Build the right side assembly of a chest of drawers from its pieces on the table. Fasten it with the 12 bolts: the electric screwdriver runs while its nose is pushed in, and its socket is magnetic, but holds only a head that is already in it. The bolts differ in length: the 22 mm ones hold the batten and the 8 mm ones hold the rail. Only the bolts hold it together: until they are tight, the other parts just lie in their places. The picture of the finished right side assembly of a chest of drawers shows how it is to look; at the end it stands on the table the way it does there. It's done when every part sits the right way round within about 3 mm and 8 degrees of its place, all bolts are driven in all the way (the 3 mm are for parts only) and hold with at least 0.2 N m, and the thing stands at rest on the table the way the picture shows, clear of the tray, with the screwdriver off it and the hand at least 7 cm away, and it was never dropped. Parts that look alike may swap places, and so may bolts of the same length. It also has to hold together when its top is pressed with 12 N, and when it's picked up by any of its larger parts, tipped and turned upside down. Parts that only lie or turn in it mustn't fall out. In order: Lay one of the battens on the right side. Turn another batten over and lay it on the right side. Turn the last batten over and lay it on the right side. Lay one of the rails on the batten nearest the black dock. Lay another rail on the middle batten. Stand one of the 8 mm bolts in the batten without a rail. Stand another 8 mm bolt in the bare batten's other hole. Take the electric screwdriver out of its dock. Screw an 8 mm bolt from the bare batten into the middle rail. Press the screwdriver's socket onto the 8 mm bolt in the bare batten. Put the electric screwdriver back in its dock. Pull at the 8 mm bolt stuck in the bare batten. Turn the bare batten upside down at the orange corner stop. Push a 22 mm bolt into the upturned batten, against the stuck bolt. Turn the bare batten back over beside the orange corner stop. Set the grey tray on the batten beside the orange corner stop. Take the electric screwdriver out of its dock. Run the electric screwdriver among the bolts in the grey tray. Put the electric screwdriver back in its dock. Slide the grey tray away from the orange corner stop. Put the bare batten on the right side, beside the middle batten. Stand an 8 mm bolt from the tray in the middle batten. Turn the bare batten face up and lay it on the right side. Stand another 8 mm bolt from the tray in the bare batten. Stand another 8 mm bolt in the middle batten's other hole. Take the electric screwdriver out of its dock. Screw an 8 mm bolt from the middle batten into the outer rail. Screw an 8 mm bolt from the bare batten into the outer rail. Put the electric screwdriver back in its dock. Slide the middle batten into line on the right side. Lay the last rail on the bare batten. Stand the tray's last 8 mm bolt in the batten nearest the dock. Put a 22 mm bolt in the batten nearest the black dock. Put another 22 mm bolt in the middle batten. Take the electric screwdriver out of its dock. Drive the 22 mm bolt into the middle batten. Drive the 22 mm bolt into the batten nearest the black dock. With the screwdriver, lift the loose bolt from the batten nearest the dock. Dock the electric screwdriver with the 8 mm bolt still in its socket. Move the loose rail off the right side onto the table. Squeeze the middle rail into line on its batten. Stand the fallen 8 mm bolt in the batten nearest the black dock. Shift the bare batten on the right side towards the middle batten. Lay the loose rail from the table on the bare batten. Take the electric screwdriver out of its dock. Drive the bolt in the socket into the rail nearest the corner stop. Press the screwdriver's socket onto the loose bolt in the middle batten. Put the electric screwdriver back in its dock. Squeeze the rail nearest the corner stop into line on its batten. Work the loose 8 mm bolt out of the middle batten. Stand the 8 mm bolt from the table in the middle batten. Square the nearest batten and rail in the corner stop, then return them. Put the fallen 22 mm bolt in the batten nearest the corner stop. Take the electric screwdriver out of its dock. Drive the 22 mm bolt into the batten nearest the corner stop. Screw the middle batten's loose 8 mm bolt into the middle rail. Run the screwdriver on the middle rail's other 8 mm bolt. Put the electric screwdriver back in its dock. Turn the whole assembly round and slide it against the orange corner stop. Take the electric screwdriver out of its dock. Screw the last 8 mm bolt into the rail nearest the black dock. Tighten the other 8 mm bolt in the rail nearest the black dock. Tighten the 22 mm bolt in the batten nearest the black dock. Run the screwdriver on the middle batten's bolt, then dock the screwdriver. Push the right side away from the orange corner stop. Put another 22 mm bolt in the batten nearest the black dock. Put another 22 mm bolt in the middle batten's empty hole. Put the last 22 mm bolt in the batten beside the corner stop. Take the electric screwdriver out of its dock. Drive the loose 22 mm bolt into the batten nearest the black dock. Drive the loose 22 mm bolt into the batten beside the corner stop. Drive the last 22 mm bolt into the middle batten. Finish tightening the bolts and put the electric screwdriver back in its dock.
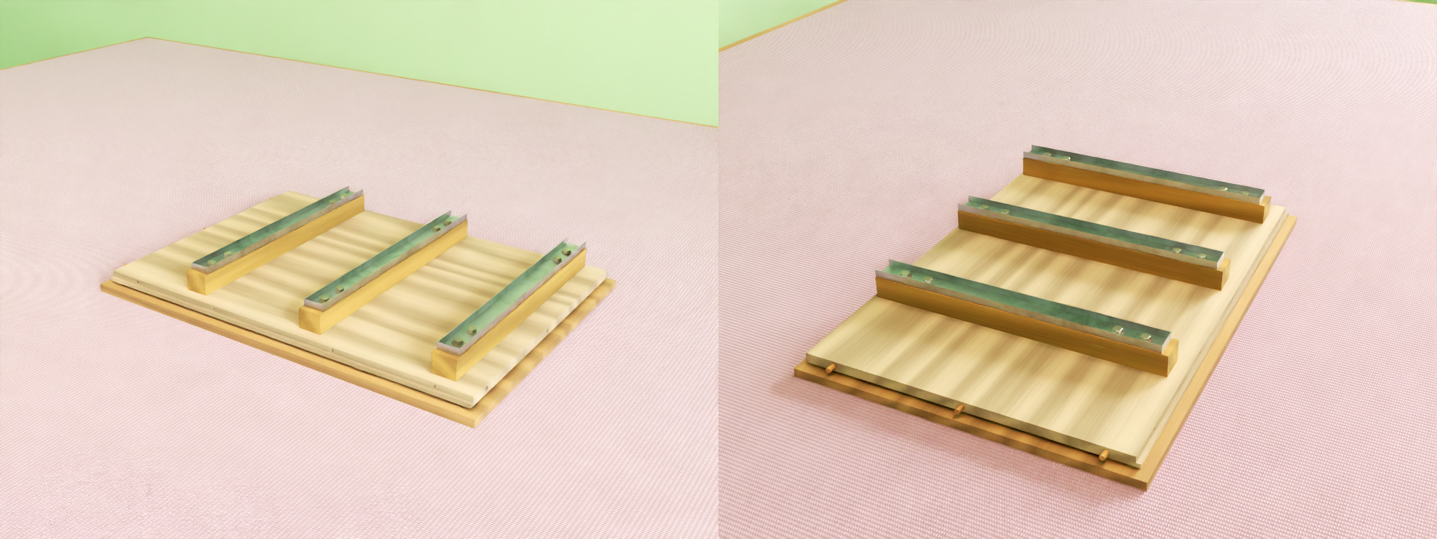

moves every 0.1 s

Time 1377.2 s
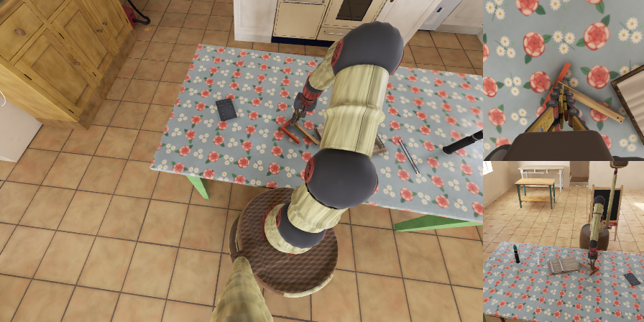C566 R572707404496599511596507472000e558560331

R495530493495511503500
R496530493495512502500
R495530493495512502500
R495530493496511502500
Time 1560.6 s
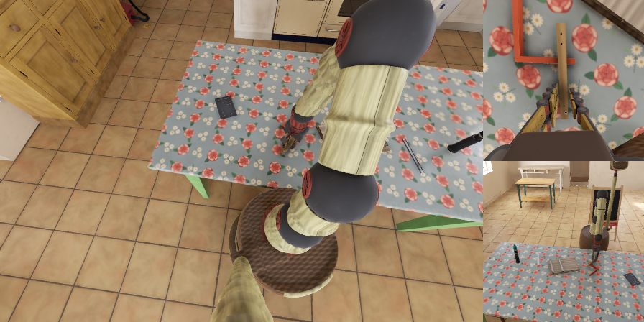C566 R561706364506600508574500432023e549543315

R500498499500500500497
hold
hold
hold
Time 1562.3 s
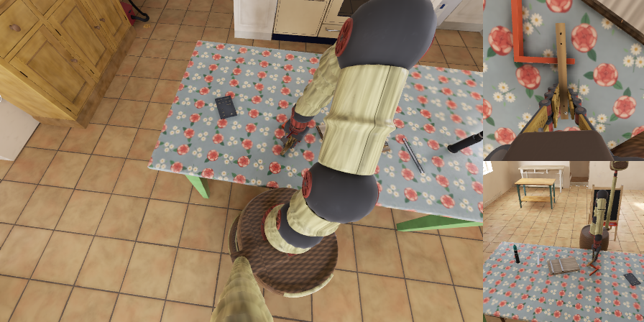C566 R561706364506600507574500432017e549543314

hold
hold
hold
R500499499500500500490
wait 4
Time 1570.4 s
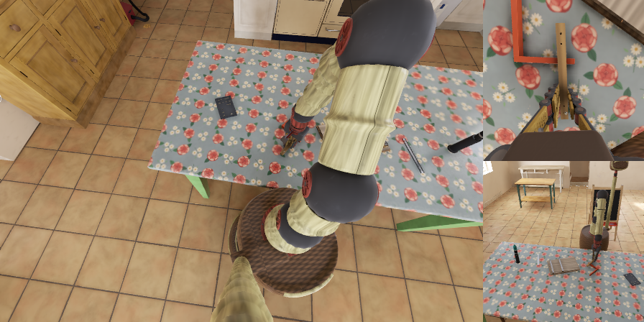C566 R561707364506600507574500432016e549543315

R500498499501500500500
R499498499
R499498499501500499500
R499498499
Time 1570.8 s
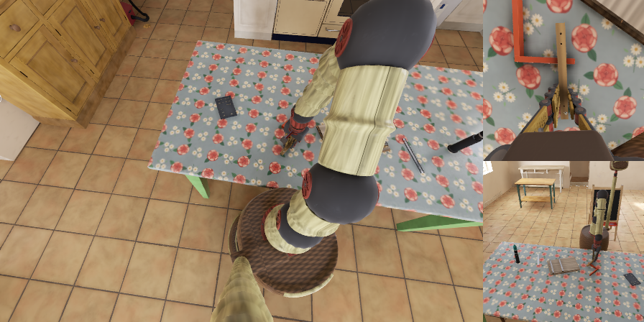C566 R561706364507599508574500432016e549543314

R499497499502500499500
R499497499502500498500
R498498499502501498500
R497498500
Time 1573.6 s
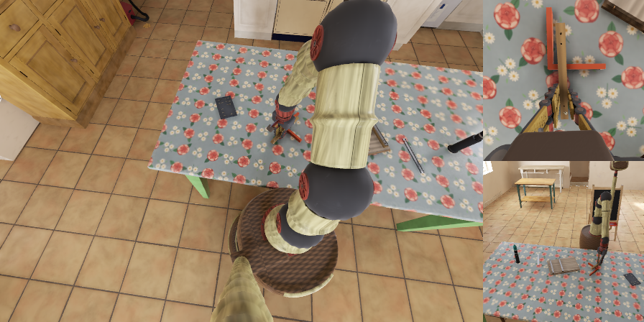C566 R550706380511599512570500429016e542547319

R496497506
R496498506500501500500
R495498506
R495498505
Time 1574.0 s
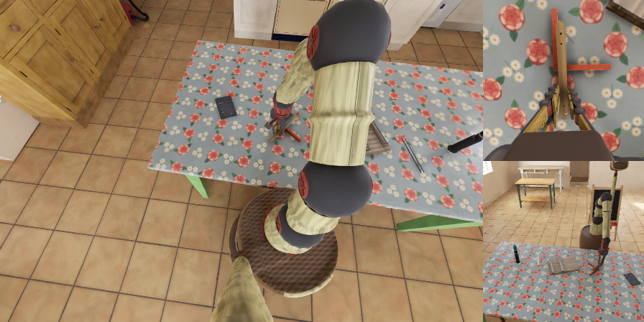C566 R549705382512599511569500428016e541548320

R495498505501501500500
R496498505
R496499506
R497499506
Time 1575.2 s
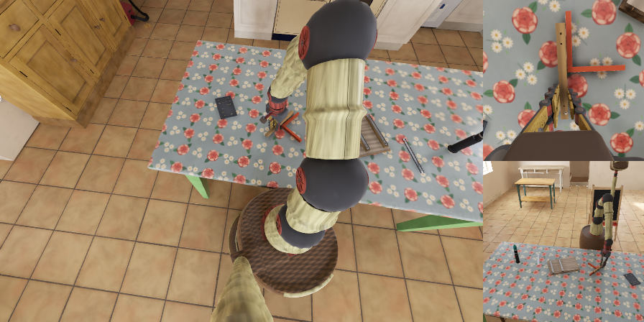C566 R544705389512599511568500427016e538550323

R499498502
hold
hold
hold
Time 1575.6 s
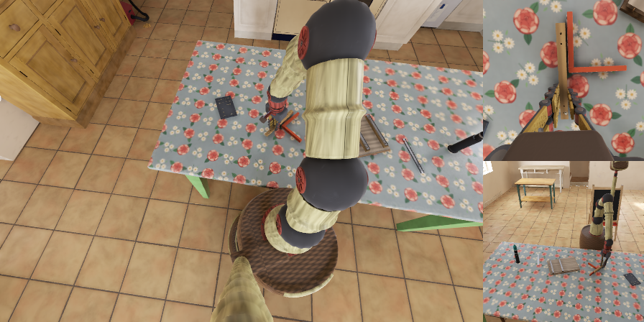C566 R544705390512599511568500427016e538550324

R500498499500501500500
hold
hold
hold
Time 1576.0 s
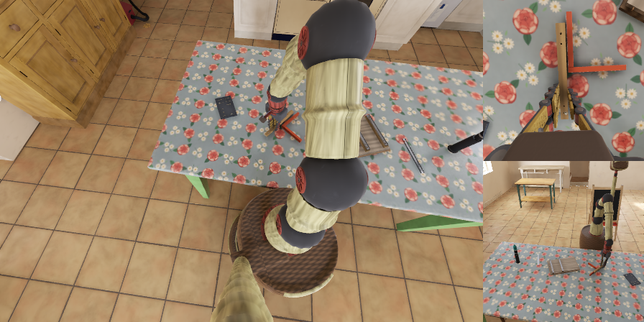C566 R543705390512599511567500426016e538550324

hold
hold
hold
hold
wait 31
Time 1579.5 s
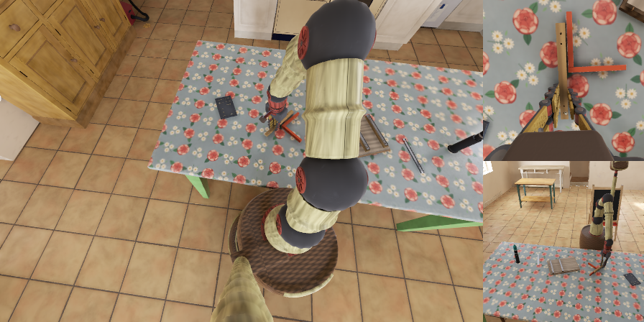C566 R544705390512599511567500426016e538550324

hold
hold
hold
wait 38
R501499499
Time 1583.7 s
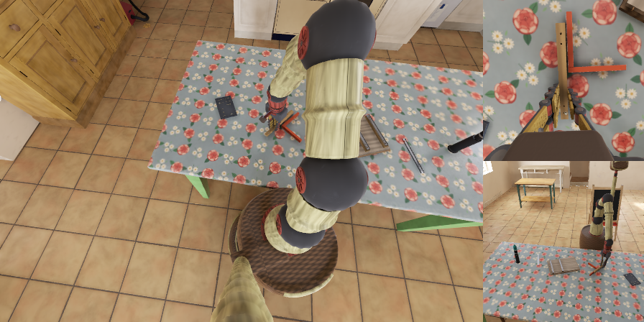C566 R544705390512599511567500426016e538550324

hold
hold
R501500499500500501500
R501500499499500501500
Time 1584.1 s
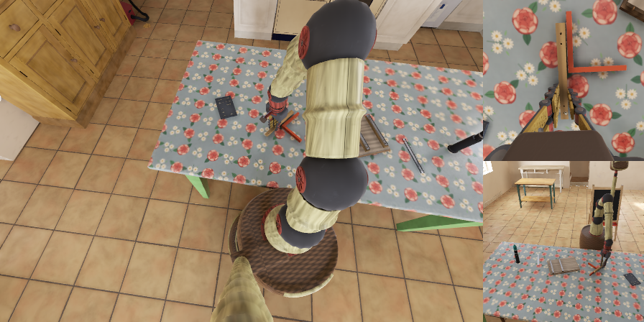C566 R544705390511599511567501426016e539550324

R501500499499500501500
R501500499499500501500
R501501499499500502500
R501501499499500502500
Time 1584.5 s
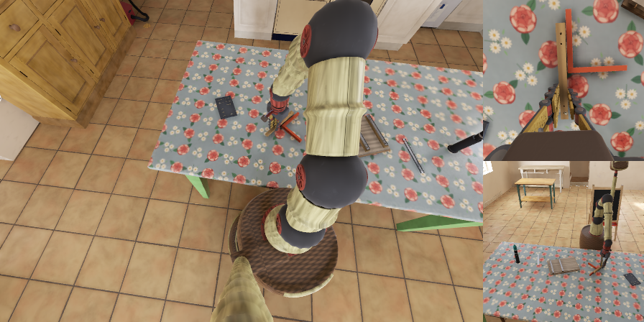C566 R544706390509599509567501426016e540550325

R501501499498500502500
R501501499
R501501500498500501500
R501501500499500502500
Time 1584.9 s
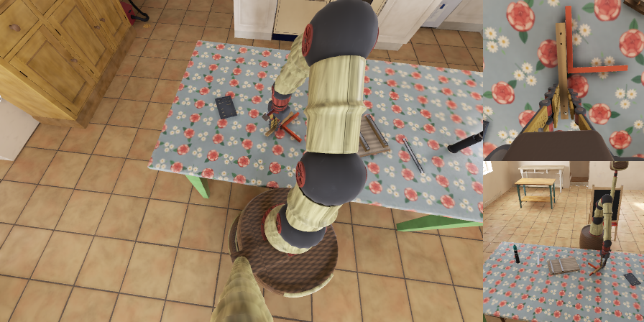C566 R545706390506600505567500426016e541551327

R501502500499500502500
R501502499499500501500
R501502499498500501500
R501501499499500501500
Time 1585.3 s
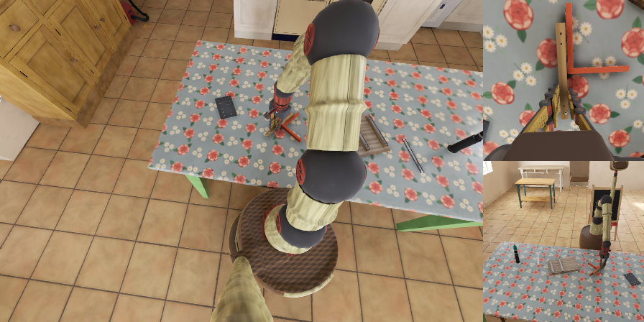C566 R545707391503600503567500426016e542552328

R501501499499500501500
R501501498499500502500
R501502499498500502500
hold
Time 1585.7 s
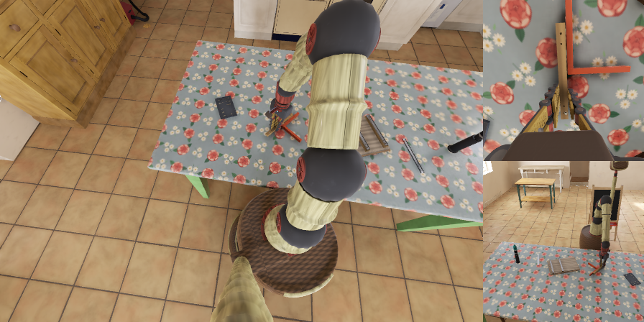C566 R545707391500600500567500426016e543553329

R500501499499500501500
R501501499499500501500
R501501499499500501500
R501501499499500501500
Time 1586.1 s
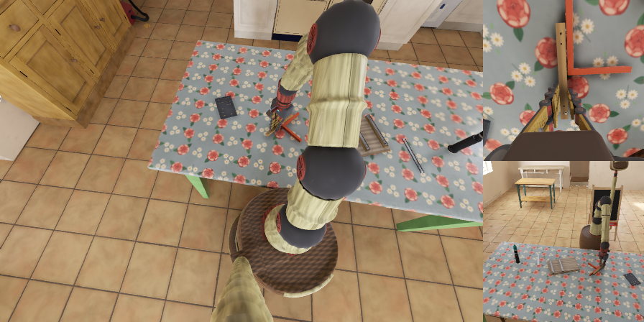C566 R545708391498600498567500426016e544553330

hold
R500500499500500500500
R500500498
hold
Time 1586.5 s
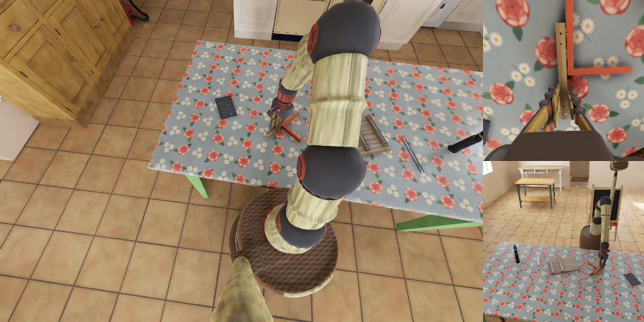C566 R545708391497600497567500426016e544554331

hold
R500500499
hold
hold
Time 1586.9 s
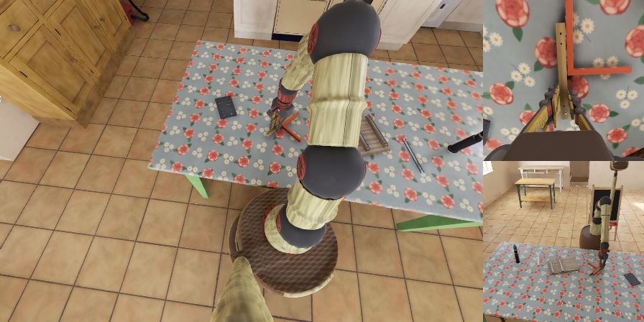C566 R545708391497600497567500426016e545554331

hold
hold
hold
hold
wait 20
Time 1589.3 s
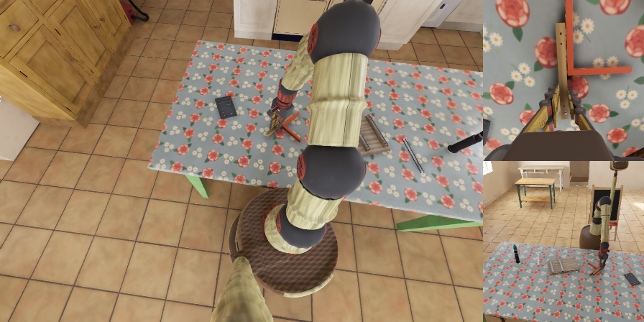C566 R545708391497600497567500426016e545554331

hold
hold
hold
hold
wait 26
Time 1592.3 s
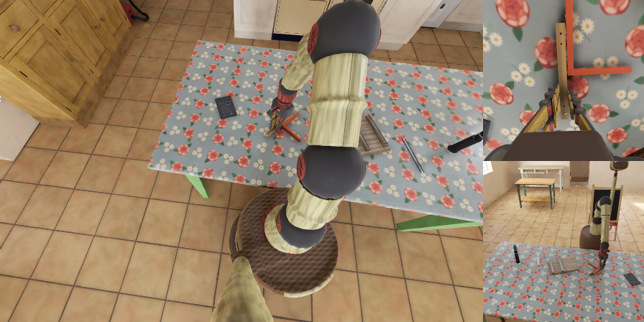C566 R545708391497600497567500426016e545554331

hold
hold
hold
hold
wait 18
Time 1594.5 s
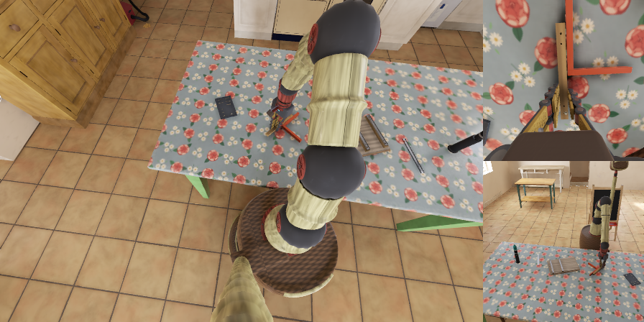C566 R545708391497600497567500426016e545554331

hold
hold
hold
hold
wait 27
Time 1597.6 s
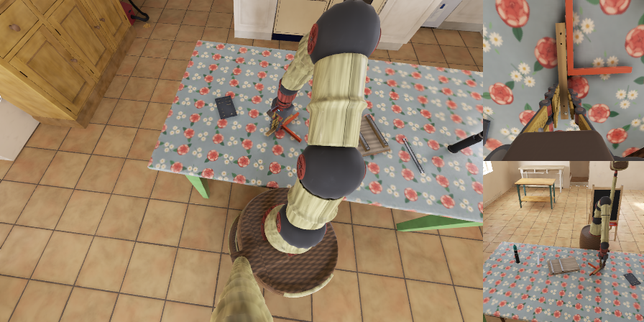C566 R545708391497600497567500426016e545554331

hold
hold
R499500498
R498500497
hold
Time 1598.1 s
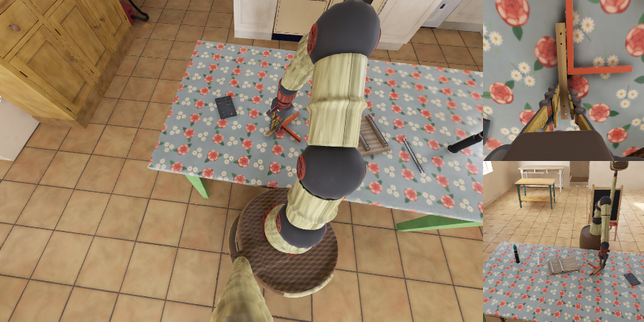C566 R545708390497600497567500426016e544554331

hold
hold
hold
hold
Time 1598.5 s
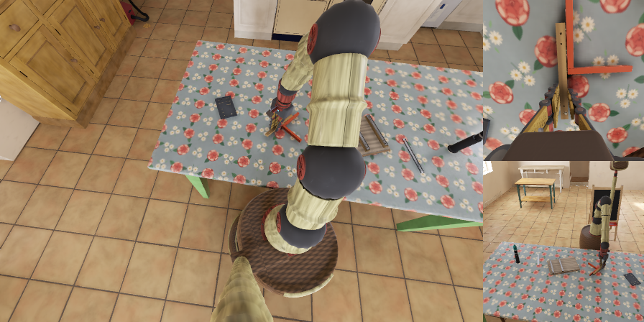C566 R545708390497600497567500426016e544554331

hold
hold
hold
hold
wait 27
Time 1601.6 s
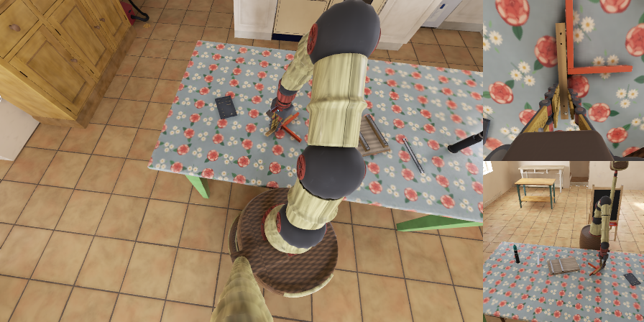C566 R545708390497600497567500426016e544554331

R500500500
R500500501
hold
R500500499
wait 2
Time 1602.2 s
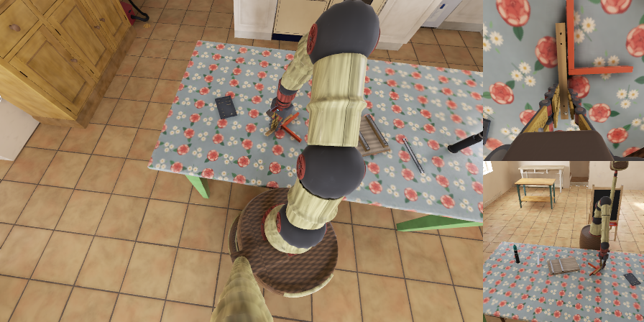C566 R545708391497600497567500426016e544554331

hold
hold
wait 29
R501500499
hold
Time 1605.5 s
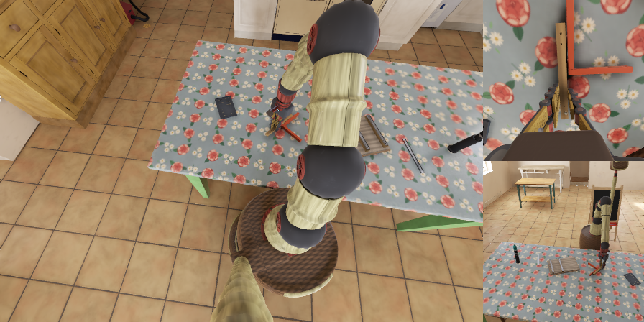C566 R545708391497600497567500426016e544554331

R501500500
R501500500
hold
hold
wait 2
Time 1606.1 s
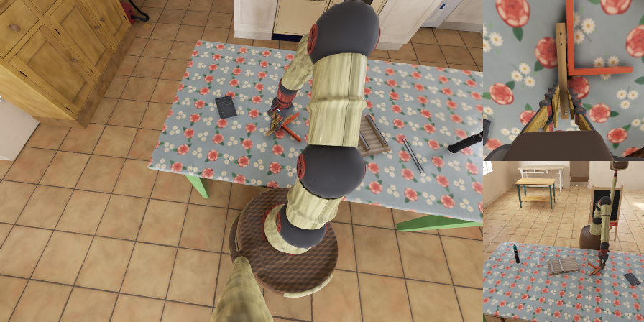C566 R545708391497600497567500426016e545554331

hold
hold
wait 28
R501500499
R502500499
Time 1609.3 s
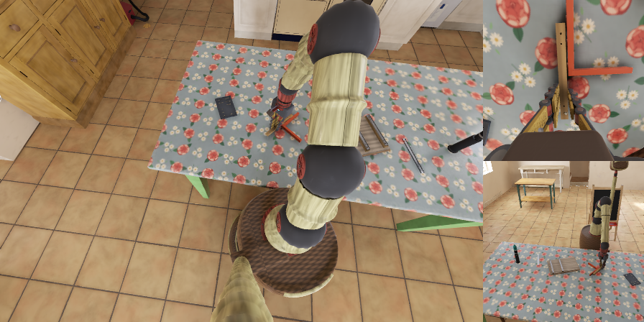C566 R546708391497600497567500426016e545554331

hold
hold
hold
hold
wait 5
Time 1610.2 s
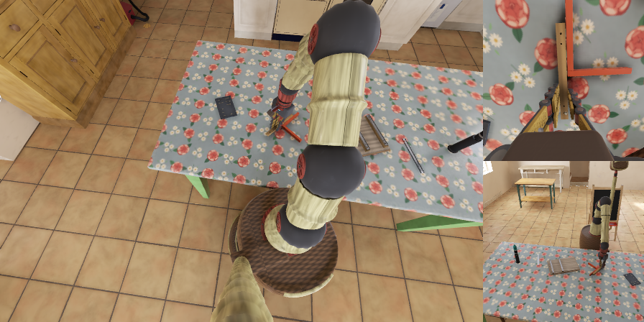C566 R546708391497600497567500426016e545554331

hold
hold
hold
hold
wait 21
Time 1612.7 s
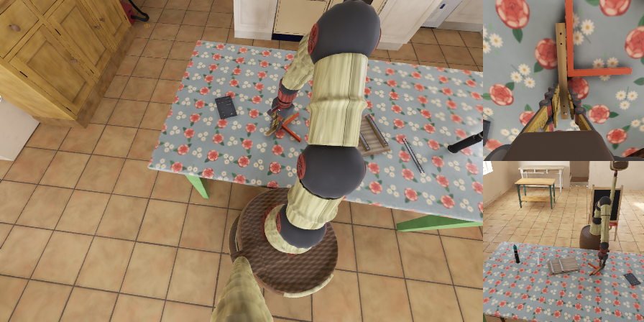C566 R546708391497600497567500426016e545554331

hold
hold
R500500498
hold
hold
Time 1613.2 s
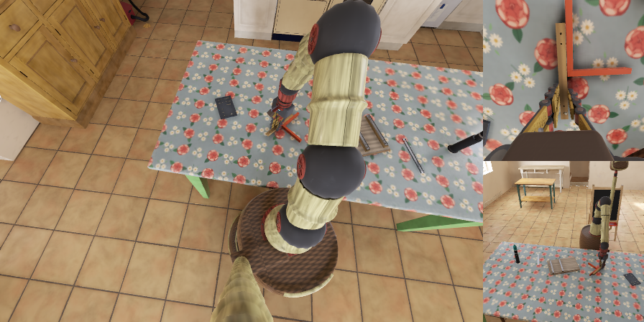C566 R546708391497600497567500426016e545554331

hold
hold
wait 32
R500500498
R499500497
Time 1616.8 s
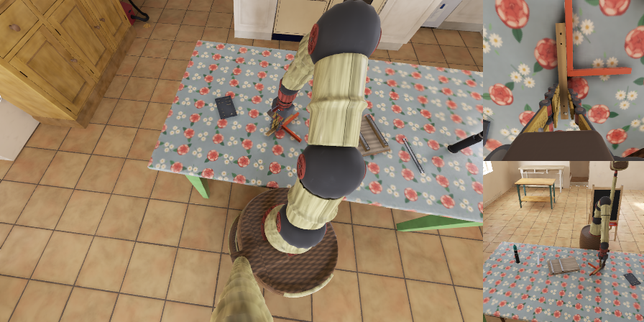C566 R546708391497600497567500426016e545554331

hold
hold
R499500498
hold
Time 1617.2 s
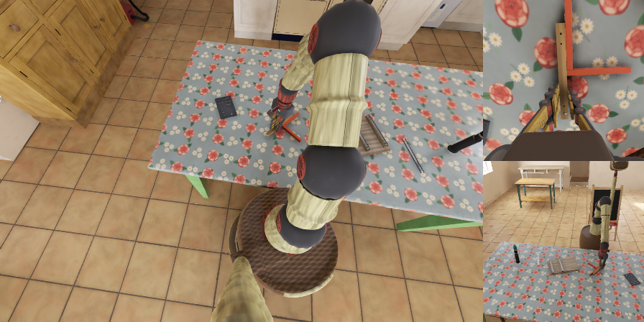C566 R546708390497600497567500426016e545554331

hold
hold
hold
hold
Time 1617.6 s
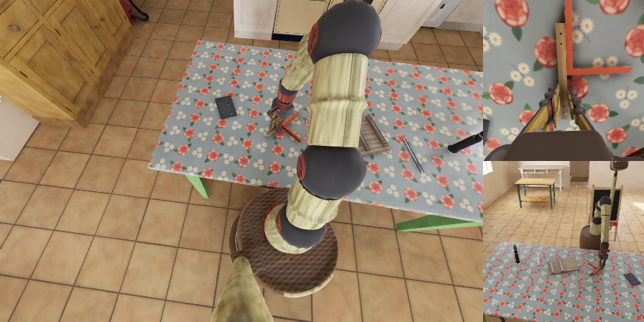C566 R546708390497600497567500426016e545554331

hold
hold
hold
hold
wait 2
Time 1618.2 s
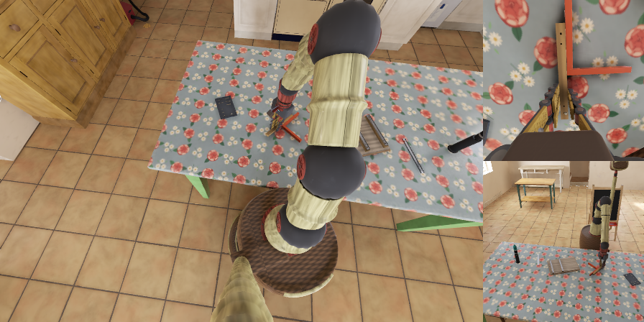C566 R546708390497600497567500426016e545554331

hold
hold
hold
hold
hold
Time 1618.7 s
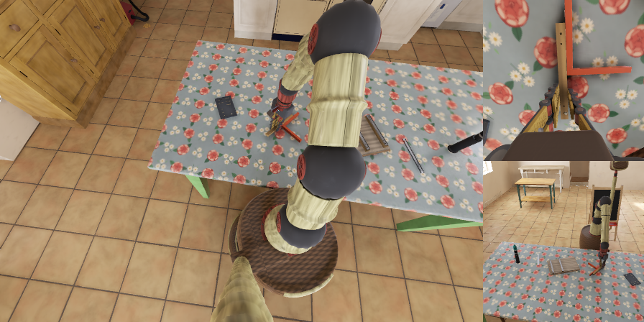C566 R546708390497600497567500426016e545554331

hold
hold
hold
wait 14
R500500499
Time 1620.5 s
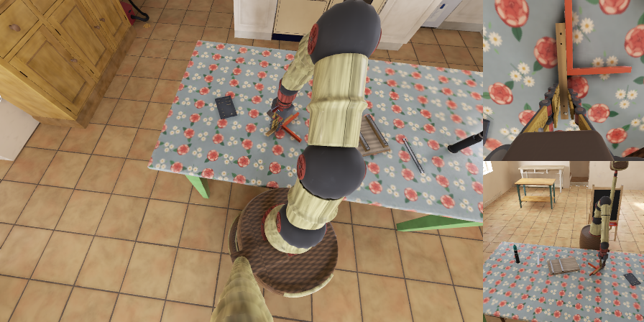C566 R546708390497600497567500426016e545554331

R500500500
hold
hold
hold
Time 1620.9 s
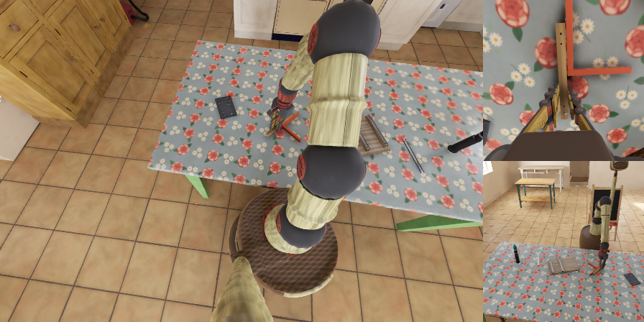C566 R546708391497600497567500426016e545554331

hold
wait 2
R500500499
hold
hold
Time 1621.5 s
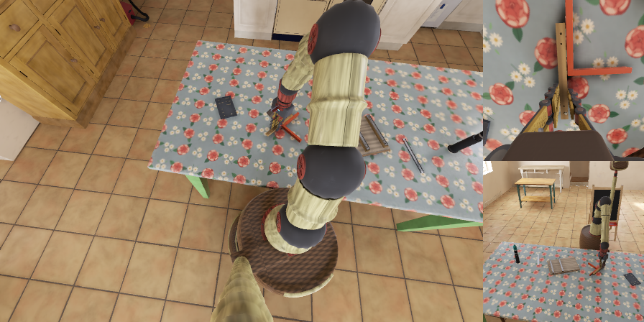C566 R546708391497600497567500426016e545554331

hold
hold
hold
hold
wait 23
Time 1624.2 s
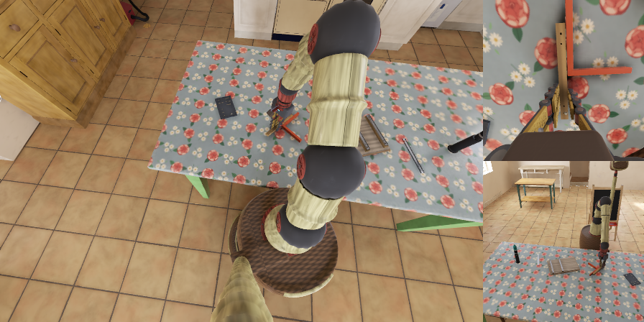C566 R546708391497600497567500426016e545554331

hold
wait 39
R500500498
R499500497500499500500
hold
